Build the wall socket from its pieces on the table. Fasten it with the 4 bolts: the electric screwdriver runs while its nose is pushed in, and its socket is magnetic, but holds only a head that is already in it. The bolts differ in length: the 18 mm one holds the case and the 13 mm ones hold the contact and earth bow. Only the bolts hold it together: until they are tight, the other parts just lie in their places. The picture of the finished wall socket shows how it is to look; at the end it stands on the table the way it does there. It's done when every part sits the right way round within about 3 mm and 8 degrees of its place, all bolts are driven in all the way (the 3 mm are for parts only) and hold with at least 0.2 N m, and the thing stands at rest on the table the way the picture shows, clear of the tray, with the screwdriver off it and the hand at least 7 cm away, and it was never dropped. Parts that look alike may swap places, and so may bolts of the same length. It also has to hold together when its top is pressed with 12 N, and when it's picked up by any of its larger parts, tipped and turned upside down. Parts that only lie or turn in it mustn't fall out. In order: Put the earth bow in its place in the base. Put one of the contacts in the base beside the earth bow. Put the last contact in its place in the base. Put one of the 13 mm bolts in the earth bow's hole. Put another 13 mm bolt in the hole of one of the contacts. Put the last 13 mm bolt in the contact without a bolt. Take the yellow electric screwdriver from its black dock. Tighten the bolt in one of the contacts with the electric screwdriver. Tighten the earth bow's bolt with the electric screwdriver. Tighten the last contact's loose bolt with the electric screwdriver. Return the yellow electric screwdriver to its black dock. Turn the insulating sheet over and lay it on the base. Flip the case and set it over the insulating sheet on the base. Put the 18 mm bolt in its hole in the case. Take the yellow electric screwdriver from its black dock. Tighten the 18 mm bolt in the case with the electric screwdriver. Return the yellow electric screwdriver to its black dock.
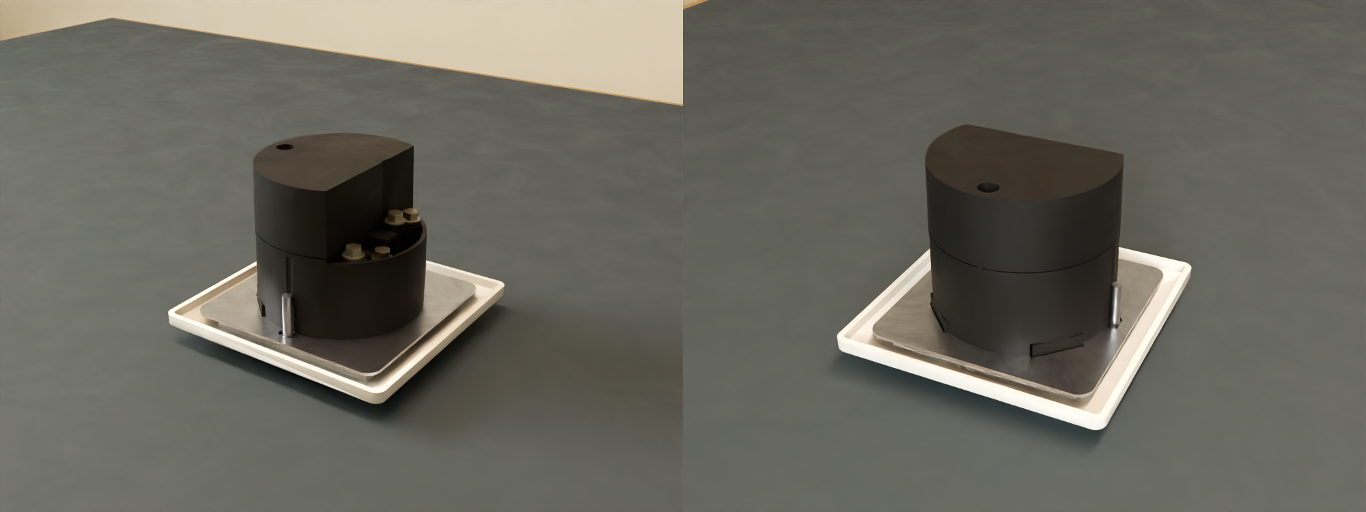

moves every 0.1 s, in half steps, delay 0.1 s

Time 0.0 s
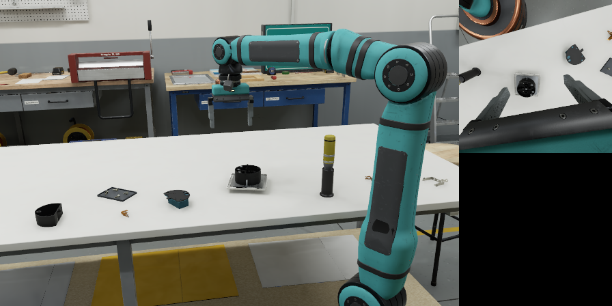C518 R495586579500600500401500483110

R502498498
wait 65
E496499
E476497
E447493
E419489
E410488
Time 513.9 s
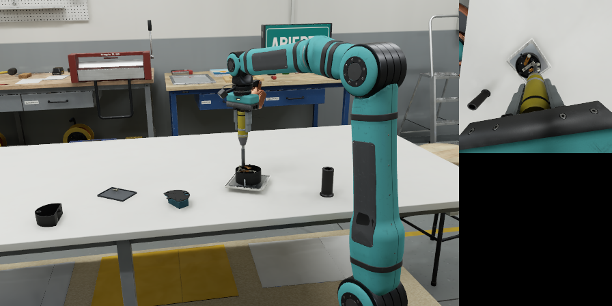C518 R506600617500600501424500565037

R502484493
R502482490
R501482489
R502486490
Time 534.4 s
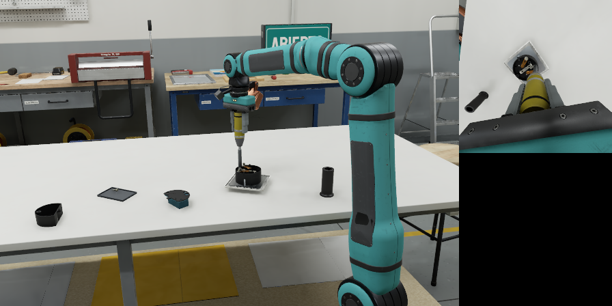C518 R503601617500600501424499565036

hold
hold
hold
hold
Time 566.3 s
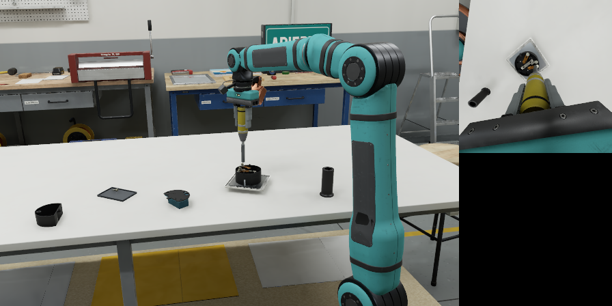C518 R506597618500600501424499565037

R490498501
R490500498
R490500498
R490500498
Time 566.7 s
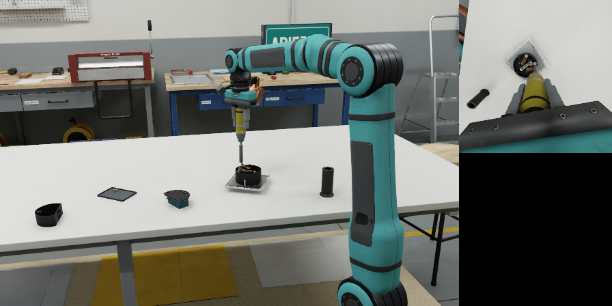C518 R504598619500600501424499565037

R493500498
R496502498
R500504497
R500504497
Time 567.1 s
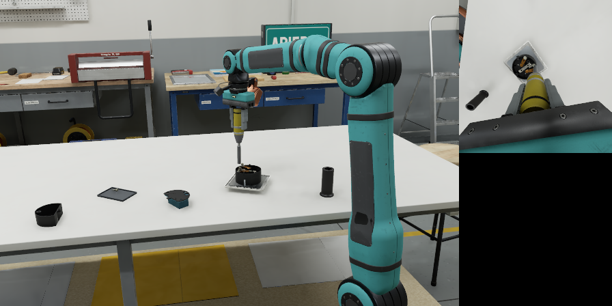C518 R502598619500600501424499565037

R503504497
R504500499
hold
R506494500
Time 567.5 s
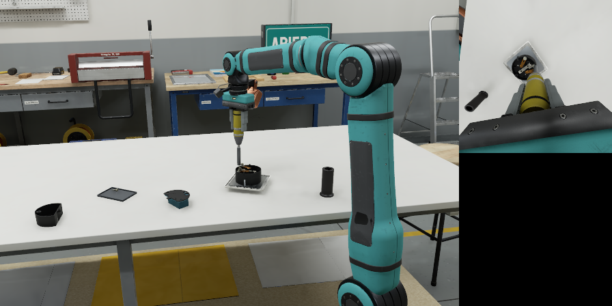C518 R502600619500600501424499565037

R506494500
R506494500
R506494500
R506494500
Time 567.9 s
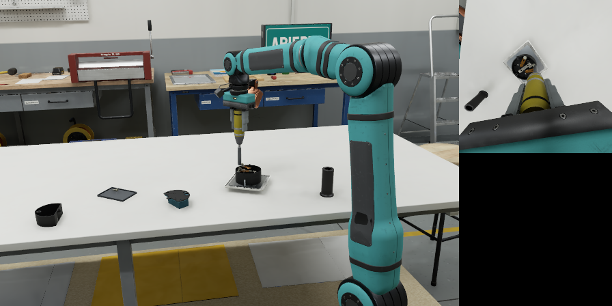C518 R503600619500600501424499565037

R507494502
hold
R506494500
hold
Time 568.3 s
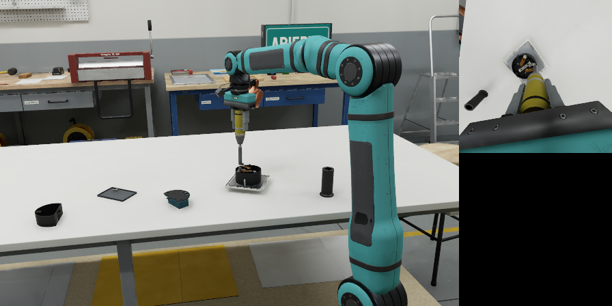C518 R503599619500600501424499565037

hold
R502494499
R499492498
hold
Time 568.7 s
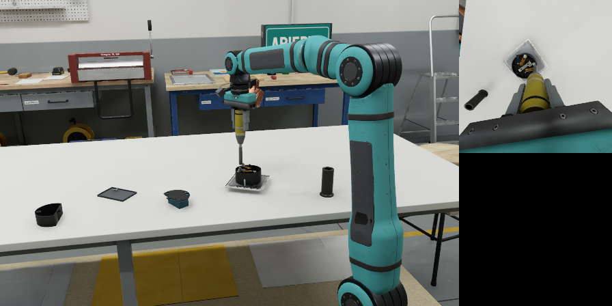C518 R504599619500600501424499565037

hold
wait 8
R503492497
R502486499
R502480506
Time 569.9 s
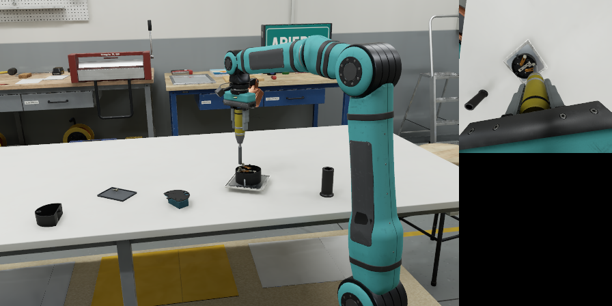C518 R503599619500600501424499565037

R502476514
R500482518
R500490518
hold
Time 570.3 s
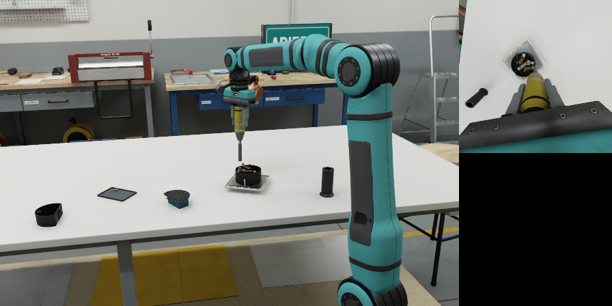C518 R503596621500600501424499565037

R502494506
hold
hold
hold
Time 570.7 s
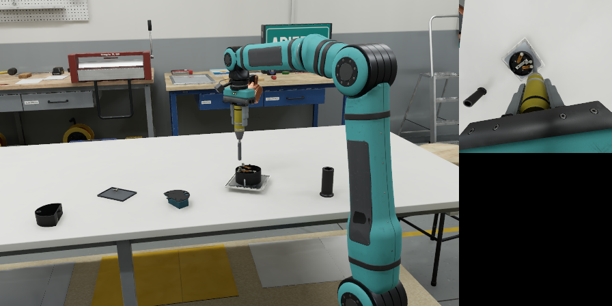C518 R503596623500600501424499565037

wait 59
R505498496
R508498493
R509500492
R509500492
R509500492
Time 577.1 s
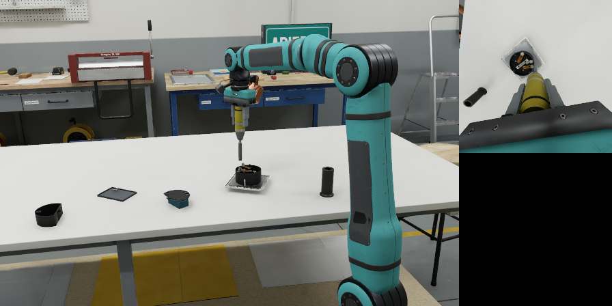C518 R504597622500600501424499565037

R509500492
R511500491
R511500491
R509500492
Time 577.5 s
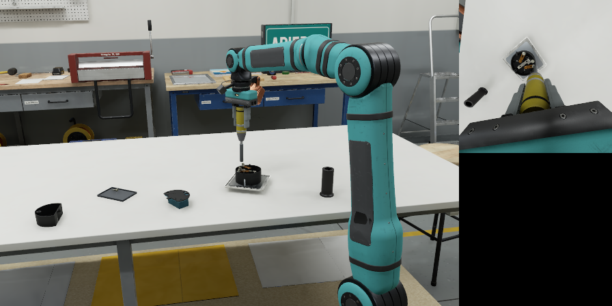C518 R505597621500600501424499565037

R506500495
R505500496
R503502497
R503502497
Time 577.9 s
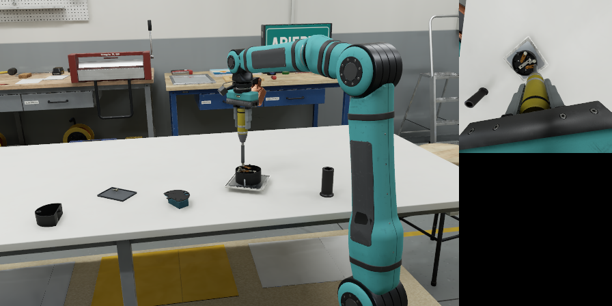C518 R506598621500600501424499565037

R503504497
R503504497
R502502499
R502500499
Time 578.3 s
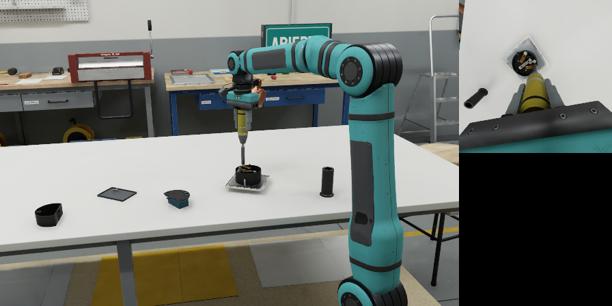C518 R506600621500600501424499565037

R503500497
hold
hold
hold
hold
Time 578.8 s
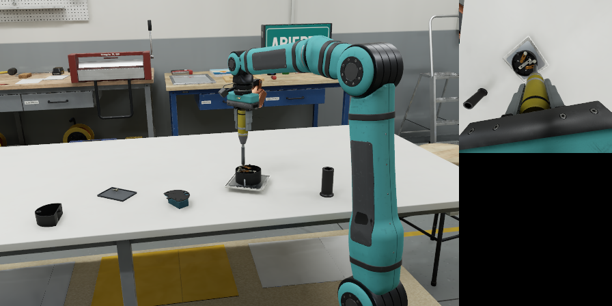C518 R506600620499600501424499565037

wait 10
R502502499
R502504499
hold
R503504497
hold
hold
